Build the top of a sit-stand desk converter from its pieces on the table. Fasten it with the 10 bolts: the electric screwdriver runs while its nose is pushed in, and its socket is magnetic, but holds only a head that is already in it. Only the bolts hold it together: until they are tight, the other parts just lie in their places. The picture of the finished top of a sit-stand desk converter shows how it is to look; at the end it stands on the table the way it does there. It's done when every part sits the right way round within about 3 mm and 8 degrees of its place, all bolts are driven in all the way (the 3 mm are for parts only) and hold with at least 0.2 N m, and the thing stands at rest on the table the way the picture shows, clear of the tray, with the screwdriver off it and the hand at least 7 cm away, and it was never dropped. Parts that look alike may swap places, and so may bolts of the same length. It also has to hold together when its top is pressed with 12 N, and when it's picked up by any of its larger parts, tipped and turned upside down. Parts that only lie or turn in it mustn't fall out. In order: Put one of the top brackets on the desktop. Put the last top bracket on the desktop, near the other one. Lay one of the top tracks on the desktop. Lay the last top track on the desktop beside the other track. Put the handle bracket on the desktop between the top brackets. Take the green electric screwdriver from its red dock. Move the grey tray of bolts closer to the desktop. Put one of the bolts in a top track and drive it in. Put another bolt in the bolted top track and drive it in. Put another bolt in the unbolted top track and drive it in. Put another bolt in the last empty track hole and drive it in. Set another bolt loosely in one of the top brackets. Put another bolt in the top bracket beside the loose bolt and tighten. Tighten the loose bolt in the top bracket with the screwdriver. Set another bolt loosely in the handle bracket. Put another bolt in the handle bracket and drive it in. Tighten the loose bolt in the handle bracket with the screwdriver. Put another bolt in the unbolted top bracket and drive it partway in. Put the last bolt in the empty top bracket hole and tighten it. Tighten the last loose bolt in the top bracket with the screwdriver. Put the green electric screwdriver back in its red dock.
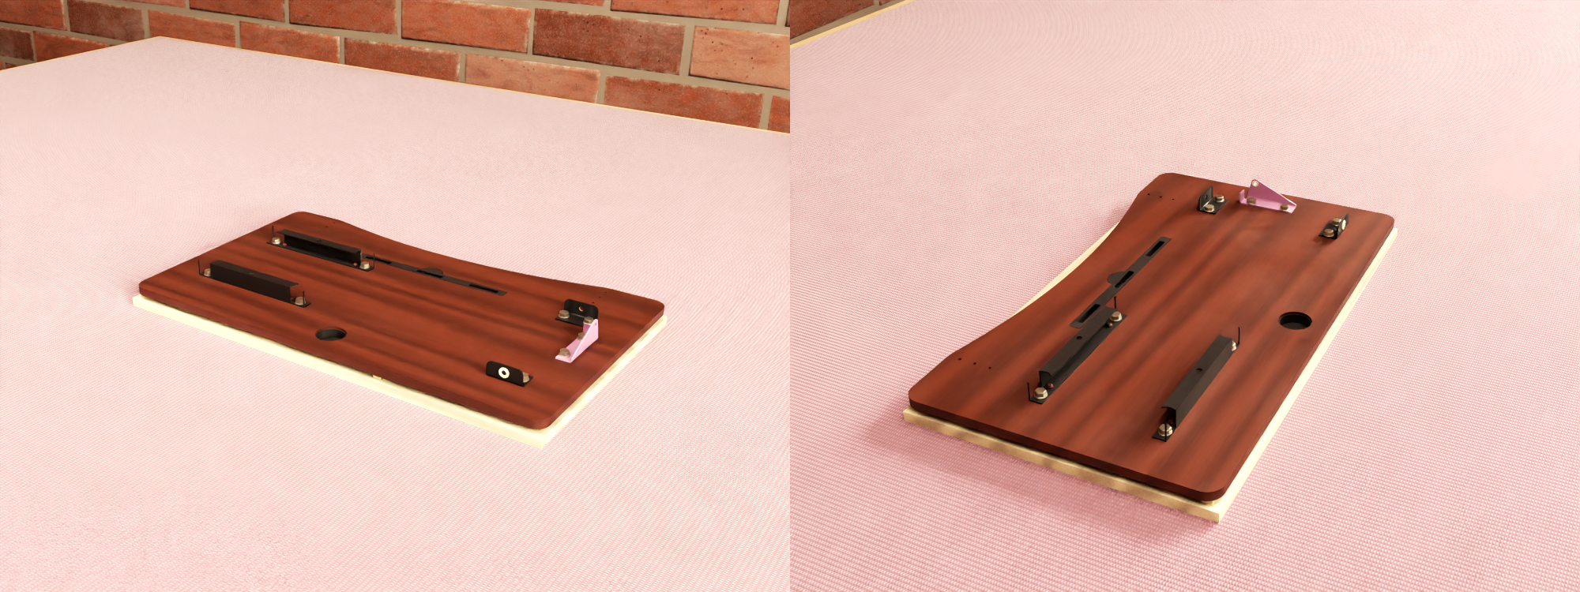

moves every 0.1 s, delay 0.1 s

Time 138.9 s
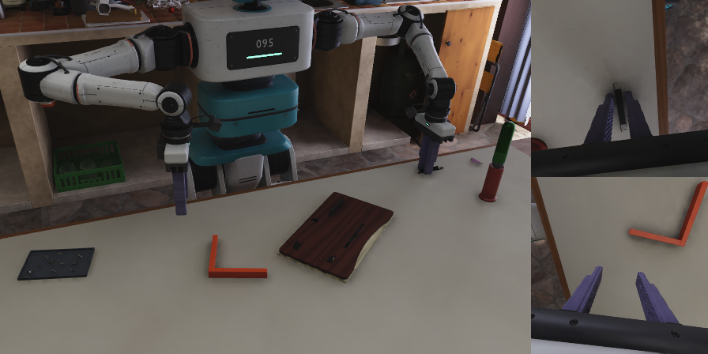C531 R453666495499600500508500400060e380595510 L627691582500600500465500594018e614594650

hold
hold
L500500500500500500497
hold
L500500500500500500497
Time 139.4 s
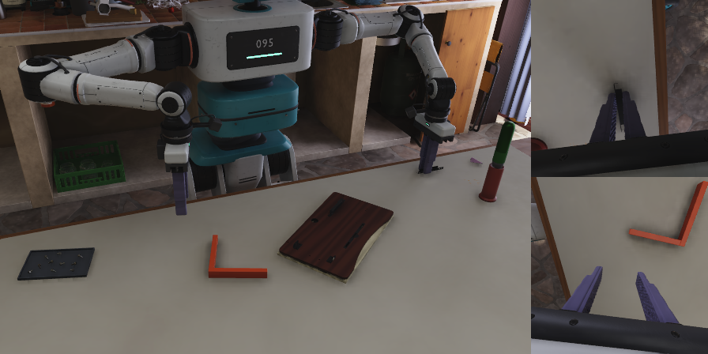C531 R453666495499600500508500400060e380595510 L627691582501600500465500594012e614594650

hold
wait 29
L500500500500500500497
L500498500
L500494500
L499489499499499501500
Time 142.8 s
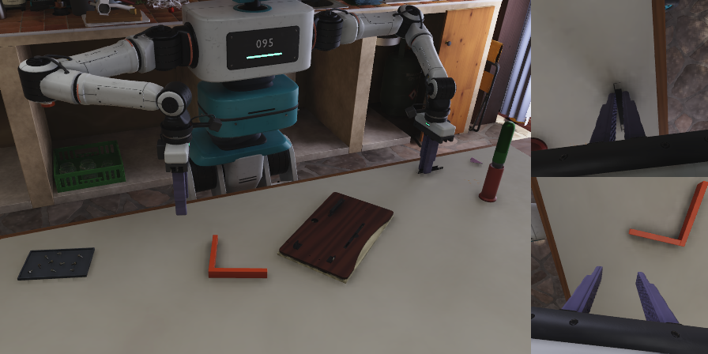C531 R453666495499600500508500400060e380595510 L627691582500600500465500594011e614594650

L496485497499498501500
L488484493499495503500
R501500500500501500495 L481484488499490505500
R505499502501503498500 L471487482499485507500
R511499505502505497500 L463491476498482509500
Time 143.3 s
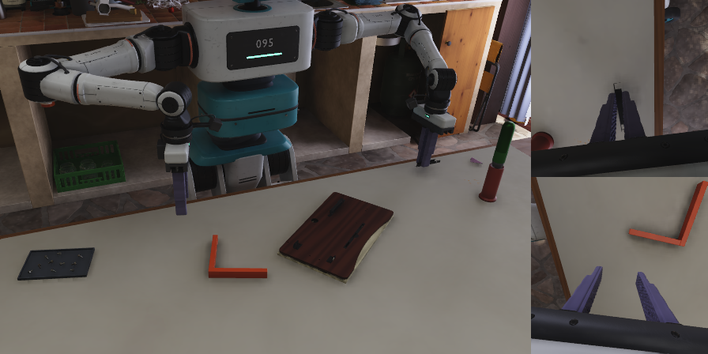C531 R453666495499600500507500400060e380595509 L622683579496600498457500590011e613594651

R520498510504510494500e505497495 L458494473498480510500
R530497514505515492495 L457494471498478511500
R538496518507519490500 L456493471499478512500
R544495521510522488495 L456493471500479512500
R547494523512523488500 L457493471501479512500
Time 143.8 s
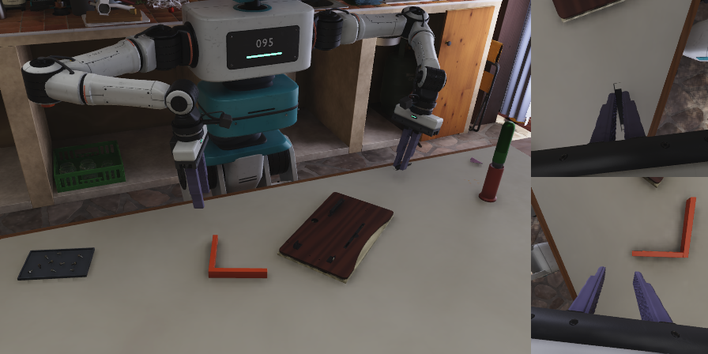C531 R467665501512599506485508402049e384595506 L599679564479597491426490567011e617594643

R548494523513523488495 L456492471501478513500
R548493523514523489500e514504490 L456491471502479514500
R548493523515523489495 L457491472503480514500
R548493522516522490500 L457493472504480514500
R546493521518521490495 L456493472504480514500
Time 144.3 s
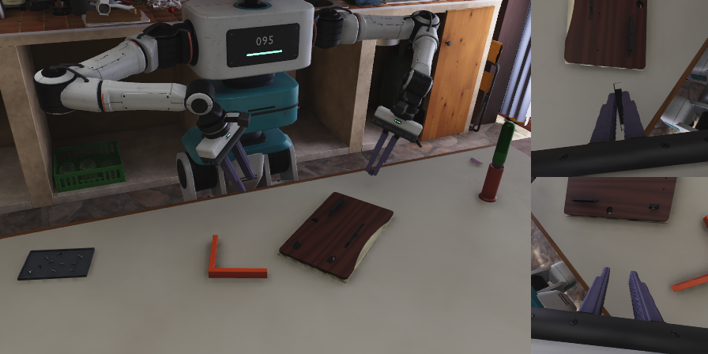C531 R493661513539590519449538423034e392598500 L575674549461591483411468533011e622594630

R545493520518520491500e517510491 L456492471505480514500e504502471
R543494520517518492495 L456492471506481515500
R539498518515515493500 L458492471506482515500
R534503516512511495495 L458492472507482516500e500503468
R525506512507507497500 L462492475507484514500
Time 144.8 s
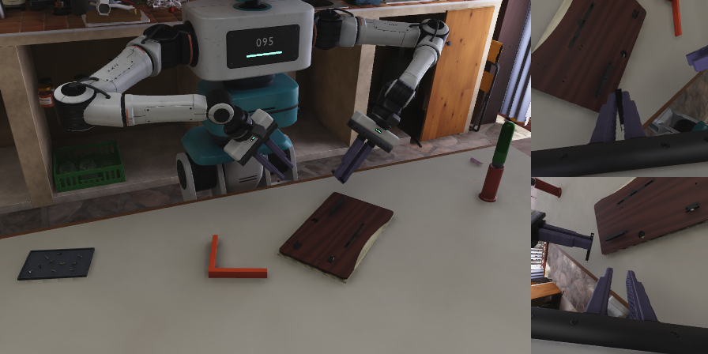C531 R518659524560575528436566461024e403605494 L550670533445580476418443495011e623597612

R517508507504504498497 L469493478506487512500
R511508504 L478495484504490509500
R506506502 L486497490502494506500
R503503501e503499498 L493498495501497503500
hold
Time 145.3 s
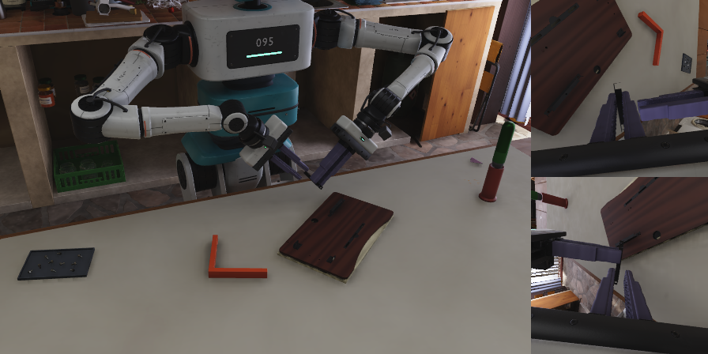C531 R527662528564571529435570471016e411610492 L534667523435571471435429471011e622599599

hold
L500500501
hold
hold
hold
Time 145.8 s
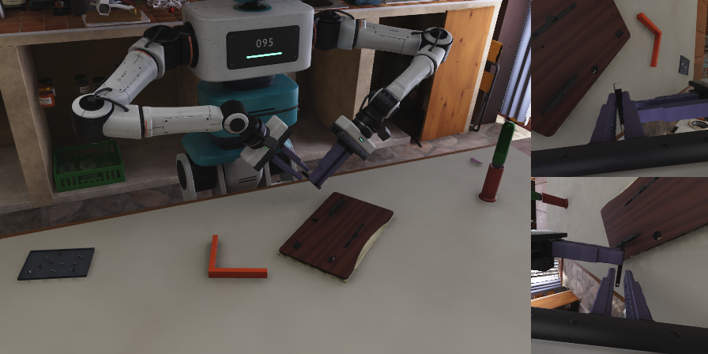C531 R527663528564571529435570470016e411609492 L534667523435571471436429471011e622599600

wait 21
R500501500
R501502501
R503503502
R504504502
R505505503
R506506504
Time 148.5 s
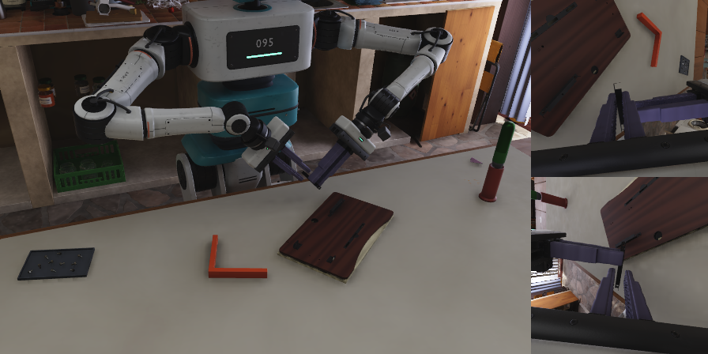C531 R528664529564571529435570470016e412610492 L534667523435571471436429471011e622599600

R506506503
R505505502
R504504502
R503503501
R502502501
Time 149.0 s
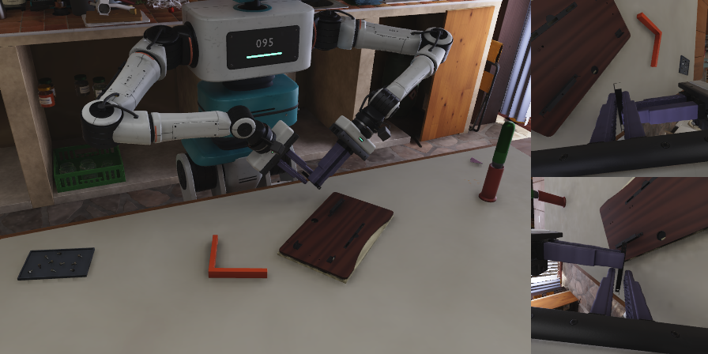C531 R531667530564571529435570470016e416613491 L534667523435571471436429471011e622599600

hold
R500501500
R500501500500500500497
R500500500500500500508
hold
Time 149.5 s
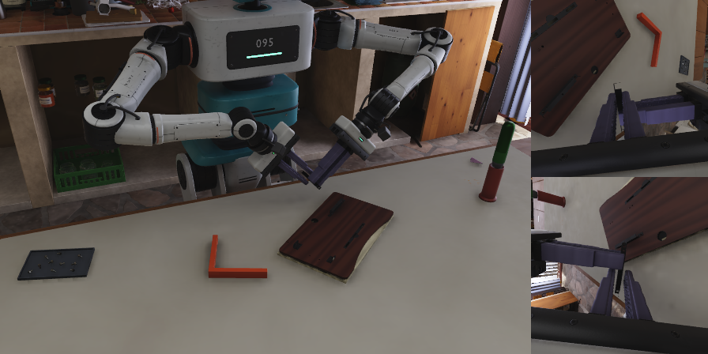C531 R532668530564571529435570470016e416613491 L534667523435571471436429471011e622599600

R500500500500500500497
hold
hold
R500500500500500500497
hold
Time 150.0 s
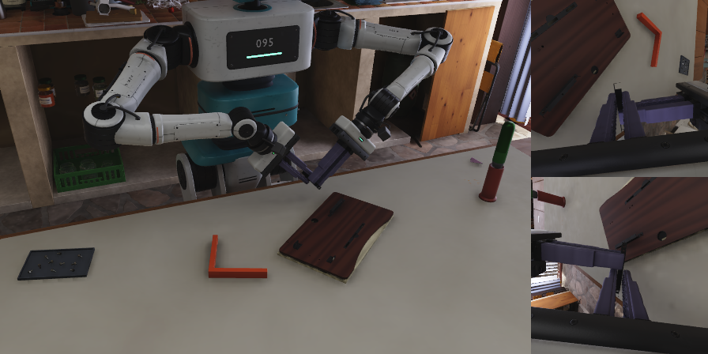C531 R532668530564571529435570470007e416613491 L534667523435571471436429471011e622599600

hold
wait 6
R500500500501500500497 L500500500500500500510
hold
R500500500500500500500
R500500500500500500505
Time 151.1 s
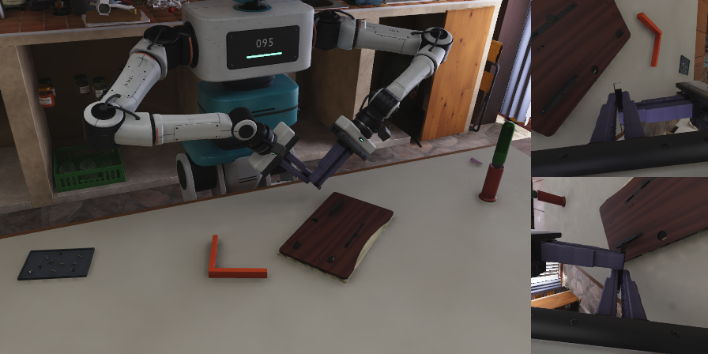C531 R532668530564571530435570471007e416613491 L534667523435571471436429471021e622599599

hold
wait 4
L502498500
L505494501
L509490504
L512486506
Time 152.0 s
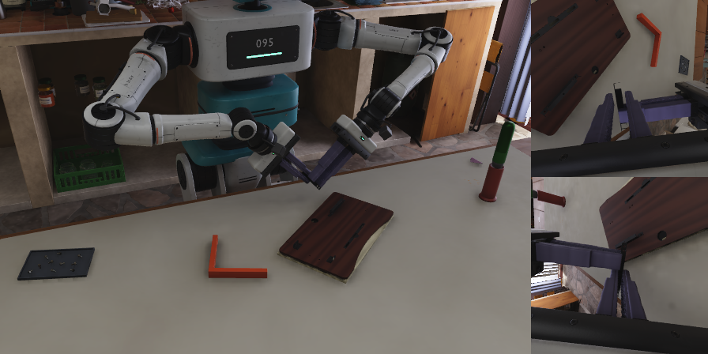C531 R532668530564571530435571471007e416613491 L535665524436571471436429471021e622598602

L512487506
L508491505
L504495502
hold
hold
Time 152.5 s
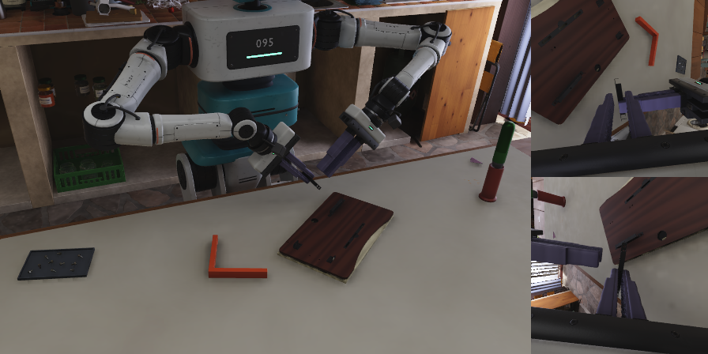C531 R532668530564571530435571471007e416613491 L540660526436571471436429471021e623596607

L500500500
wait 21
L500500501 B501500503
R503500502500499500500 L503500503500499500500 B504500516
R508500506500496500500 L509500507500497500500 B508500533
R513500509500494501500 L514501510500495500500 B511500544
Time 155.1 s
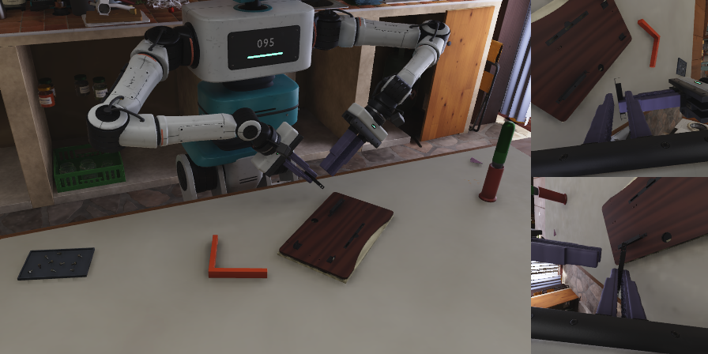C531 R535668532563571533437571468007e419613489 L543660528437571468437429468021e623596610

R511500508500495500500 L512501510500495500500 B511501542
R504500504500498500500 L503500505 B507501530
R495500496500503500500 L495499495500502500500
R489499490500505499500 L489499488500505500500e504498478
R489499489500505499500 L488500488500505500500
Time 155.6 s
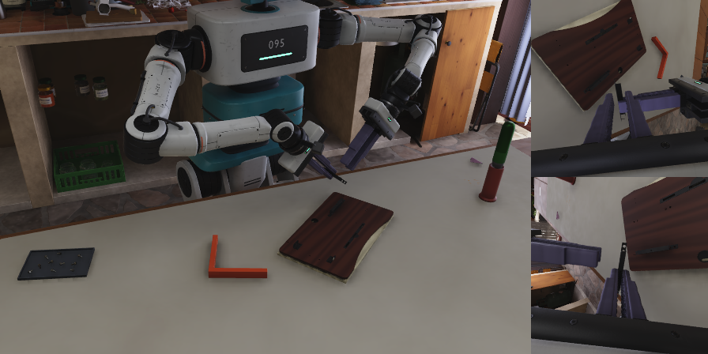C531 R546668536557571541441570459007e440614478 L555660533442570459442429460021e622596629

R493500493500503500500e490495500 L493500493500503500500
L498500497
hold
hold
hold
hold
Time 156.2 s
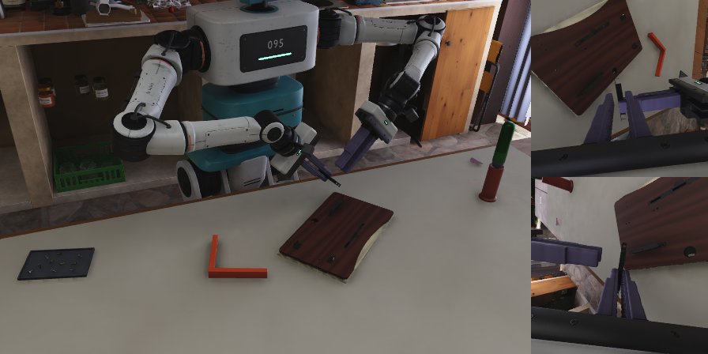C531 R543668533559571538440571462007e434613478 L552660530440571462441429462021e623595622

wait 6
R501500500499499500500 L502501501500501499539
R502501498496496500500 L506501505499504496500
R504503496492492499500 L511502510498508491500
R507504495487487499500 L518504516497513485500
R509506493482481499500 L525505523497518481500
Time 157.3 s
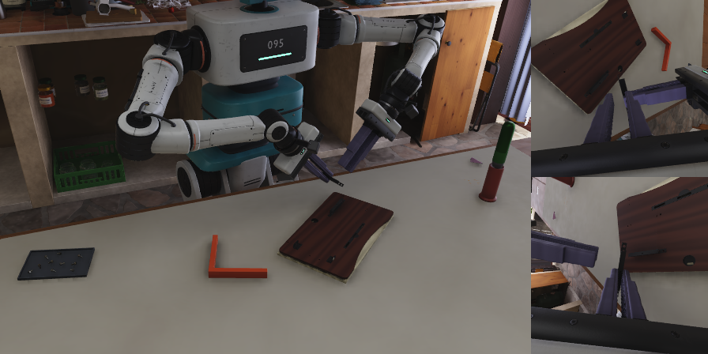C531 R545669532555575537447565446007e439611477 L557661534446577466427437472038e623594624

R512507490478476499500 L531505528497523477500
R513507489476473500500 L535506531498526475500
R513508488476471501500 L537506532500528475500
R514508488478469501500 L538506532501530477500
R514507488479468502500e538483506 L538506532504531478500e499493506
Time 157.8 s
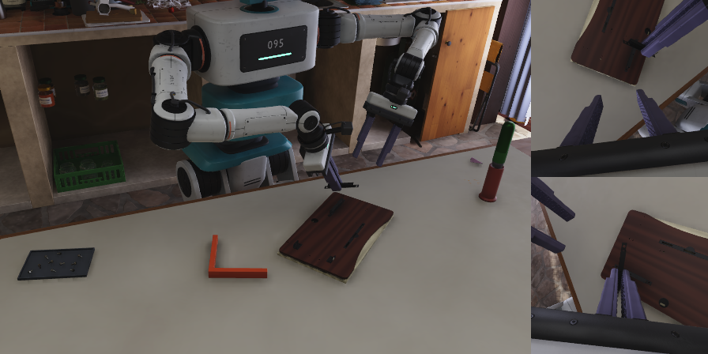C531 R551672526539588527482536408007e455605477 L574664549470594482405472513060e622591630

R513506488480468503500 L536505531505529479500
R513506488482467504500 L532503527506526482500
R513506488484466505500 L526503522506522487500
R513506488485466506500 L518503515505515491500
R513507488487466506500 L510502509503509494500
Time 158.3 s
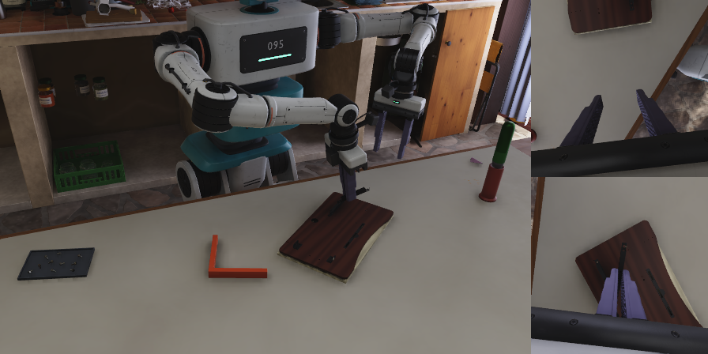C531 R558676519517598513542505409007e476598482 L592666563496600497418498557060e621590634

R512507489489468506500 L504501504
R510507490491472506500
R508509492493478505500 L500500500501500500500
R506511495495485504500
R503511497497492502500
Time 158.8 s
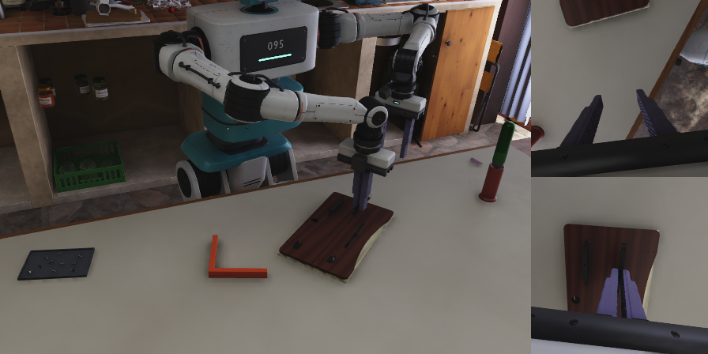C531 R564680514501600502581500442007e491597492 L593666564500600500421500561060e621590634

R501510499499496501500
R500508499
R500505500
hold
hold
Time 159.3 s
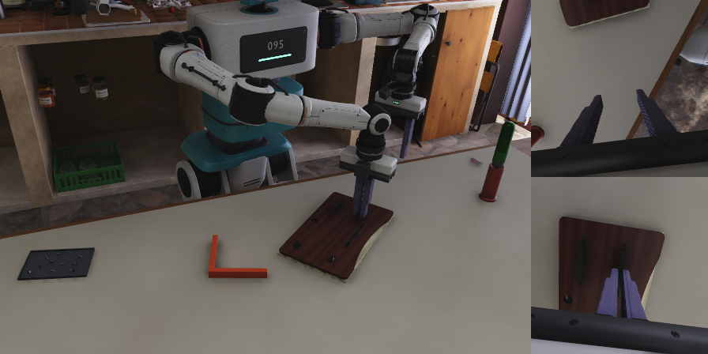C531 R564685513500600500585500447007e494600494 L593666564500600500421500561060e622590633

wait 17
R500501500
R500502500
R500503500500501499500
R501504500
R500504500
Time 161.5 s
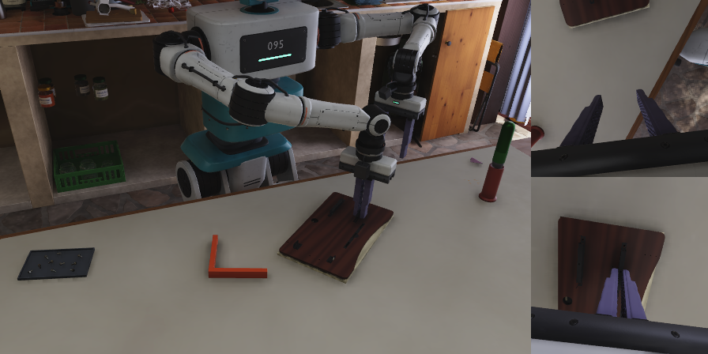C531 R564685514500600500584500446007e494600494 L593666564500600500421500561060e621590633

R500503501
R500502500
R500502500
R500502500500501500500
hold
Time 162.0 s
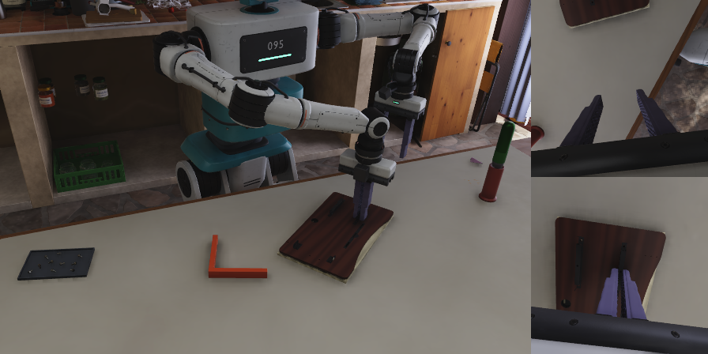C531 R565687514501600500584500446007e494601494 L593666564500600500421500561060e621590633

R501501500
hold
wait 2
R500500501
R499501501
hold
